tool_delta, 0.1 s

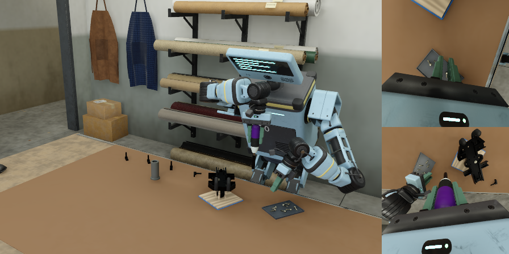R 273 531 1448, 0 100 -2, -95 0 31, 35. L 368 745 1436, -40 91 2, 56 22 80, 12. Base. Camera 822, 0 31 95, 100 -2 0

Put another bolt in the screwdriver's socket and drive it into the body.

R500487497500500500466 L459504494487486529500 B500500500
